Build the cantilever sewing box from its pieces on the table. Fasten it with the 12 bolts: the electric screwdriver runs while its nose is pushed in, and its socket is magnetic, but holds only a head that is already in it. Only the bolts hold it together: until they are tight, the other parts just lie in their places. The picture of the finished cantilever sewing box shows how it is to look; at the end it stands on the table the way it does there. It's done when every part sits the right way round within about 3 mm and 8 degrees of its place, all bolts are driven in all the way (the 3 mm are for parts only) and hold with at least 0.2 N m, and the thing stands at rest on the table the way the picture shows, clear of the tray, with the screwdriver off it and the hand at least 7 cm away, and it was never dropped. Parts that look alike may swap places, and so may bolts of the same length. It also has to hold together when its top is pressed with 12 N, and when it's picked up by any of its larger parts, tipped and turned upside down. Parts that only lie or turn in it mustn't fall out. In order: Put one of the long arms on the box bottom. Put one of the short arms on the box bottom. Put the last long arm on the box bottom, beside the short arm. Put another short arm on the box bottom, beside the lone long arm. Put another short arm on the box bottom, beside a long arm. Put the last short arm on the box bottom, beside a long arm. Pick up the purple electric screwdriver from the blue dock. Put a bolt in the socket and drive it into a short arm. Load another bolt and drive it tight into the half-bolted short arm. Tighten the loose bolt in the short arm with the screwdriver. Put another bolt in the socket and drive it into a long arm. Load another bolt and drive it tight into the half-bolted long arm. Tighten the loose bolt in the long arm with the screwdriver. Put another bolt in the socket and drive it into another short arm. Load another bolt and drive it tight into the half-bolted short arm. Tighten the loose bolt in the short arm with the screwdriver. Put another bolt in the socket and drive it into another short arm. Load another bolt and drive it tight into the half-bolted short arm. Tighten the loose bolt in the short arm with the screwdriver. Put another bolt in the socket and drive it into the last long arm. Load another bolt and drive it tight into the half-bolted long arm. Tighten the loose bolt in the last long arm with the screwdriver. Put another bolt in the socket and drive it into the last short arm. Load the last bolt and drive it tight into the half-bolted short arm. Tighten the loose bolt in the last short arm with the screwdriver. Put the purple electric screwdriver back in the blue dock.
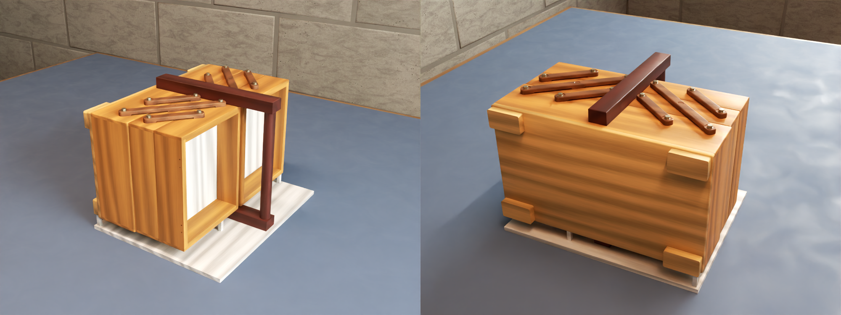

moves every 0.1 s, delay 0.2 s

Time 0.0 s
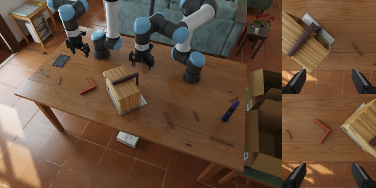C553 R409699472500600500594500466085 L505699444500600500594501466085

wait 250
L503501498500499500460
L507504495500497500460
L515509491500495500460
L525515487500492500478
L533520482500489500500
L537523478500487500500
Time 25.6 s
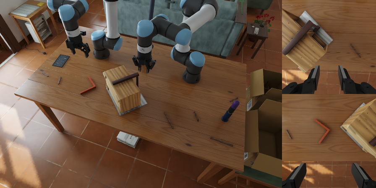C553 R409699472500600500594500466085 L510701441500600501596501472030

L540524476499486500500
L540522478499486500500
L541522478499486499500
L541524479500486499500
L541525478500486500500
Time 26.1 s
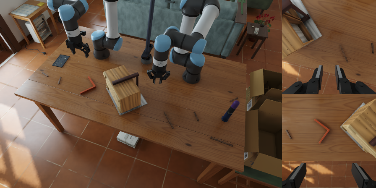C553 R409699472500600500594500466085 L531714429499600501600501497026

L540524476499486500500
L540524475499486499500
L540524475499486499500
L540523475499487499500
L541522474500486499500
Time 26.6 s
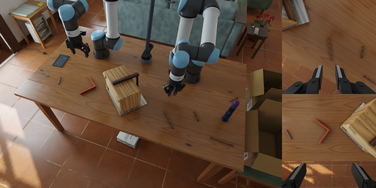C553 R409699472500600500594500466085 L554728416499600501597501524026

L540522475500486499500
L538524476499487499500
L538526476499486499500
L539527476499486499500
L541526476499486500500
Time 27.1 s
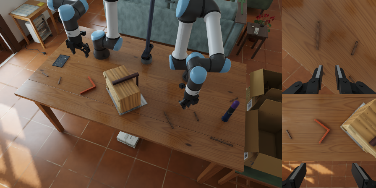C553 R409699472500600500594500466085 L575740402499600501588501548026

L544525475499486500500
L544525475500486499500
L543525476500486499500
L540524478499487499500
L539525479499486499500
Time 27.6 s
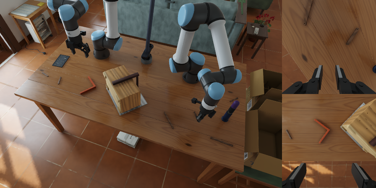C553 R409699472500600500594500466085 L599755389499600501572500570026

L538527479499486499500
L536529478499487499500
L533531480500487499500
L528531484499488500500
L521529488499491500500
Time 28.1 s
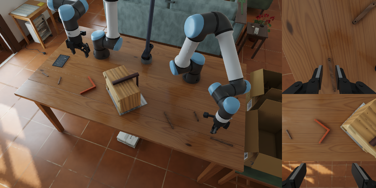C553 R409699472500600500594500466085 L620770377499600501551500586026

L513525492499494499500
L506518495499497499500
L502512498
L500506499
L500502499
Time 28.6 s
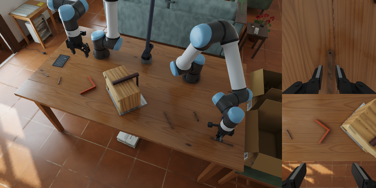C553 R409699472500600500594500466085 L628783372499600500540500592026

L500501500500500500500
L500500500
hold
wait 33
L502499500
L503498499
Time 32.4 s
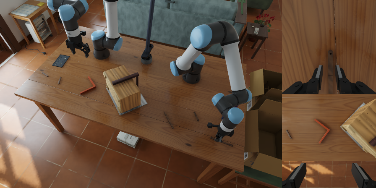C553 R409699472500600500594500466085 L628784372499600500540500592026

L504498499500499500500
L504499500
L504500501
L503500500
hold
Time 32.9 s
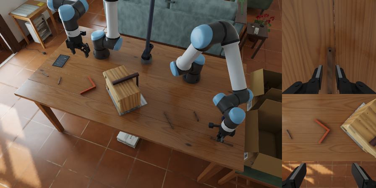C553 R409699472500600500594500466085 L630783372499600500539500592026

hold
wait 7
L500501500
L500503500
L500505501
L500505501
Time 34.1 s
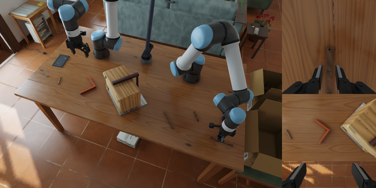C553 R409699472500600500594500466085 L631784372499600500539500592026

L501505500
L501505500
L500505500
L500505500
L500506500
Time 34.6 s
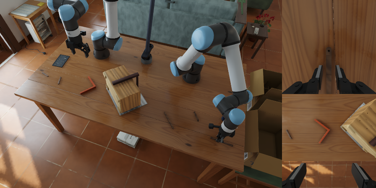C553 R409699472500600500594500466085 L631786372499600500539500592026

L499508501
L499510503
L499513504
L500502500500500500500
hold
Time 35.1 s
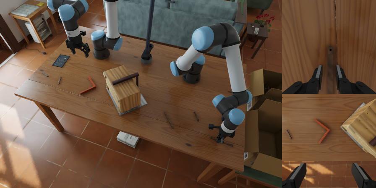C553 R409699472500600500594500466085 L631787371500600498539502592026

L500502500500500500500
hold
hold
L499503502
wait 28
L499502502501500501474
L499500502
L500495501501500500500
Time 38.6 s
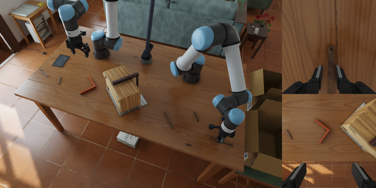C553 R409699472500600500594500466085 L631786371500600498539502592026

L499486501501500500526
L499483502
L499488503501500500500
L499496503
L499504502501500501500
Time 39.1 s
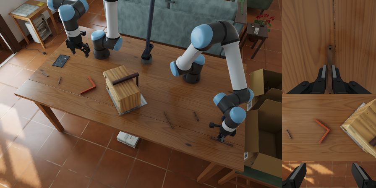C553 R409699472500600500594500466085 L631782372500600499539501592025

L500510502
L501510501
L500506500
L500503500
hold
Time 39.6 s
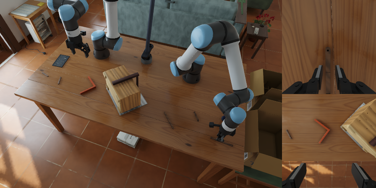C553 R409699472500600500594500466085 L631784373499600501539500592026

L500500500
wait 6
L500502500
L500503499
L500504499
L500504499500500499500
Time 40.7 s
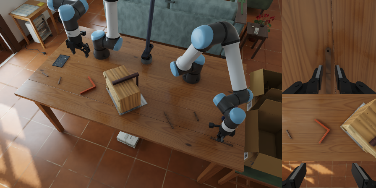C553 R409699472500600500594500466085 L630785373499600501539500592026

L501505499
L501504499
L500504499
L500505500
L500507501
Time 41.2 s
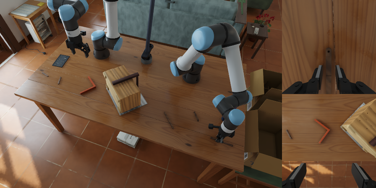C553 R409699472500600500594500466085 L631787372500600501539500592026

L499509502
L499511503
L499513504
L500502501500500500500
hold
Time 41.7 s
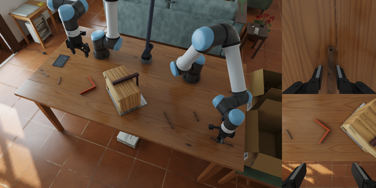C553 R409699473500600500594500466085 L631787371500600499539501592026

L499503502
hold
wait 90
L499503502501500501474
L499502502
L500499501
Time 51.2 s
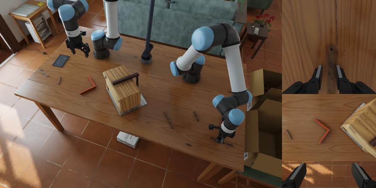C553 R409699472500600500594500466085 L631786371500600498539501592026

L500493501
L501487500500500500526
L502485500500502500500
L503486499500505500500
L503489498500510500500
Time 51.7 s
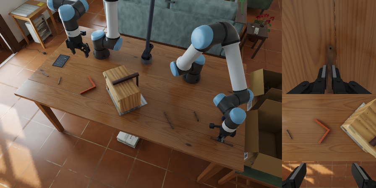C553 R409699472500600500594500466085 L631783371500600499540501592025

L503492498500514500500
L504496499500516500500
L504499499500518500500
L503500499500519500500
L503499499500518500500
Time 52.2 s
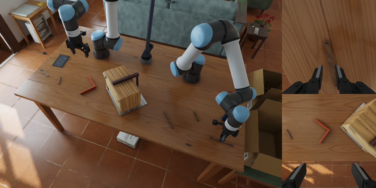C553 R409699472500600500594500466085 L633778370499600499560501580026

L504499498500518500500
L504499498499518500500
L504499498499518500500
L504499498500518500500
L504500499500519500500
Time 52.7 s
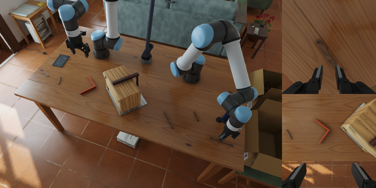C553 R409699472500600500594500466085 L635778370499600498584502554026

L505499499499518500500
L504499498499518500500
L503500498500518500500
L504500499500518500500
L504499499499519500500
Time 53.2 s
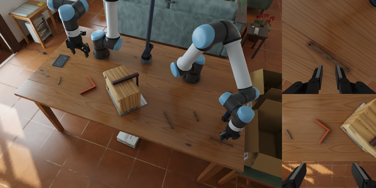C553 R409699472500600500594500466085 L637778369498600497598503521026

L503499499499518500500
L503500499500518500500
L504501498500518500500
L504501498500518500500
L504500499500518500500
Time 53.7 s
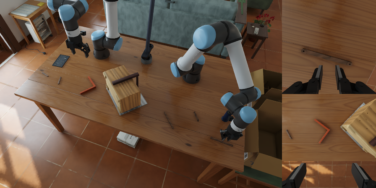C553 R409699472500600500594500466085 L639778368497600497599503485026

L504499499499519500500
L504500498499519500500
L503500498500518500500
L503501499500518500500
L504501499499518500500
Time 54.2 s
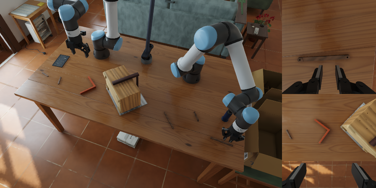C553 R409699472500600500594500466085 L641778367496600497587502451026

L505501499499518500500
L505501499500518500500
L504501499500518500500
L504500498500519500500
L504499498499518500500
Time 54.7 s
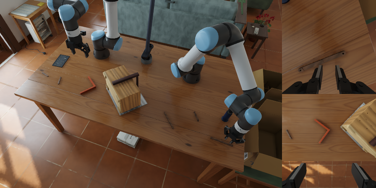C553 R409699472500600500594500466085 L644778367495600498565502424026

L504500499499518500500
L503501499500518500500
L503502499500518500500
L504502499500518500500
L504501498499518500500
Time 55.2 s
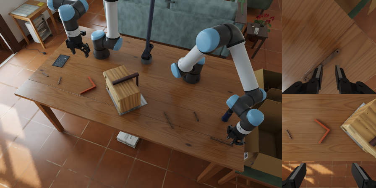C553 R409699472500600500594500466085 L646778366494600499535501406026

L503501498499519500500
L503501499500519499500
L503502499500518499500
L503503499499518500500
L504504499499519500500
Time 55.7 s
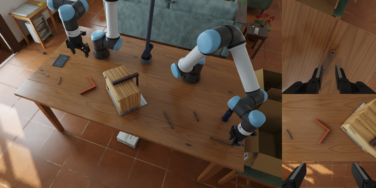C553 R409699472500600500594500466085 L648779365495600500499500400026

L503503499500518500500
L502504499500515500500
L502506499500513500500
L502506500500509500500
L502504500500505500500
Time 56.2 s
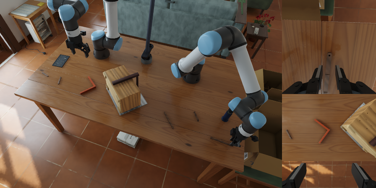C553 R409699472500600500594500466085 L649781364495600501467499405026

L501502500
hold
hold
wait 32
L500502500
L500503500
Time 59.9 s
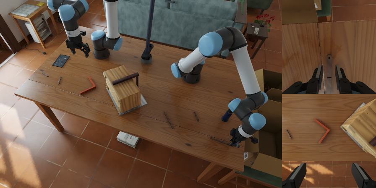C553 R409699472500600500594500466085 L650783364495600501461499408026

L500505500
L500505500
L499505500
L499505500
L500505500
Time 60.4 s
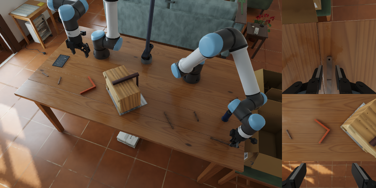C553 R409699472500600500594500466085 L650785364495600501461499408026

L500505500
L500505500
L500505500
L500505500
L500505500
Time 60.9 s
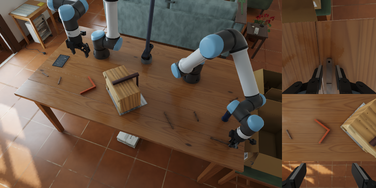C553 R409699472500600500594500466085 L650788364495600501461499408026

L500505500
L500504499
L500504500
L500500500
hold
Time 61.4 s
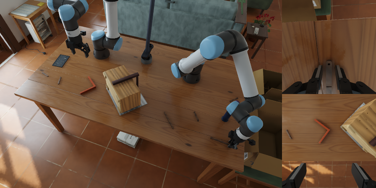C553 R409699472500600500594500466085 L649790364495600501461499408027

L500500500
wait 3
L500499500
L501499500500500500474
hold
L500500500
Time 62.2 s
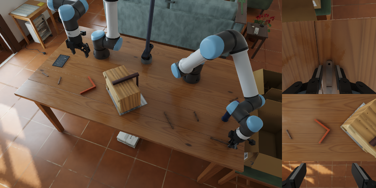C553 R409699472500600500594500466085 L649790364495600501461499408026

hold
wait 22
R500500500500500500460
R503500499500499499460 L500498500
R506501496500498497460 L499495500
R513501492501497493472 L494488502497500500500
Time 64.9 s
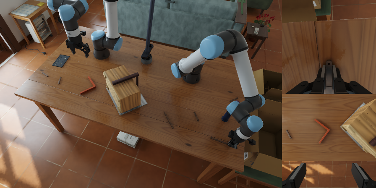C553 R409699472500600500594500466083 L650789364495600501461499408011

R520502489501496489500 L488481506494499500500
R525503486501494486500 L479474510490498501500
R529505484501493484500 L468471514487498502500
R530506483502492483500 L462471517485498502500
R531504482502492483500 L461473518484498502500
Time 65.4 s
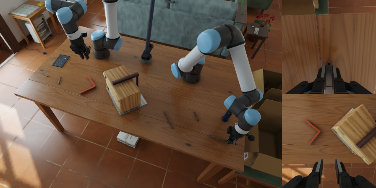C553 R418700468515599502595486473026 L644781367494600492463491408011

R532502481501492483500 L460475519484498504500
R531501481501493483500 L460477518484499505500
R531502481502493482500 L458477518484500505500
R531502482502493482500 L458480517485501506500
R531502482501492482500 L458480517485502507500
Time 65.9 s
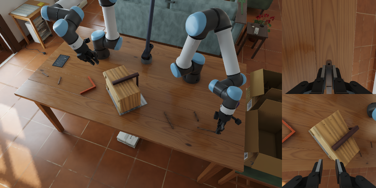C553 R435702458543590509590458486026 L622766377491592462467461414011

R531503482501492482500 L458478519484502508500
R530503483502493483500 L458478519485503508500
R531503483502493482500 L456479519485504508500
R530504483501493482500 L458479517486505509500
R531504482502492482500 L458478517486506510500
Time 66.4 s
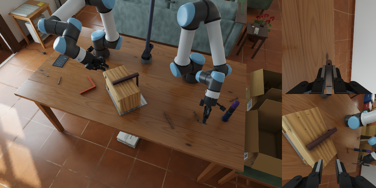C553 R452703448567572520574433496026 L599754388480575438471434430011

R531503483502492483500 L459478517487507510500
R531503483502493483500 L459477518487507510500
R531501483502493483500 L460478519487508510500
R531501483502492482500 L458478520487509510500
R531502485502492482500 L457477520488509510500
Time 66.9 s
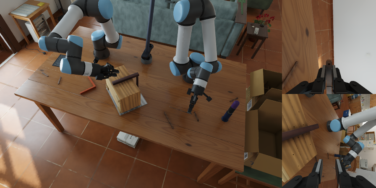C553 R469705439582548532550413503026 L576742398462553424478415452011

R531503487502493482500 L458476520488510510500
R531503492502493483500 L459476521488511510500
R531504497502493485500 L458477522489512510500
R529503501502495488500 L457477521489513510500
R524502504502497491500 L458478518490513509500
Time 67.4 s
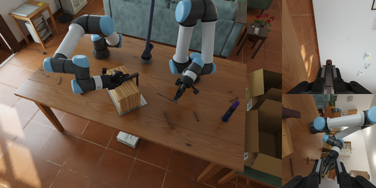C553 R485706431587521545521402505026 L554729410443528422488404475011

R518501504501498495500 L459479518490513509500
R510501504 L462479518490514508500
R505500503 L463480517491514508500
R501500501500500499500 L467482514493512507500
R500500500 L472485511494510505500
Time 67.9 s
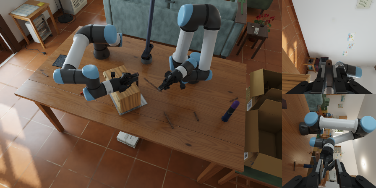C553 R497707433586510550508400505026 L531717422424504435499400494011

L478489509495508504500
L485492506497505503500
L490494504498503502500
L495497502499502501500
hold
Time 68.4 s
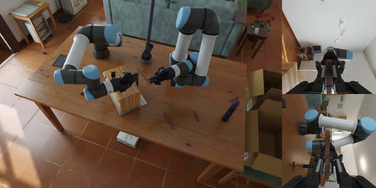C553 R497707433586509550507400505026 L517709429415492448508400503011

L500500499
hold
hold
hold
hold
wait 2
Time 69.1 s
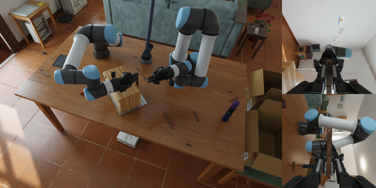C553 R497707433586509550507400505026 L516708429414491449509400504011

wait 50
R502500501
R505501502501499500500
R509501504501498500500
R510501505501498500500
R510500505
R508501504501499501500
R506501504
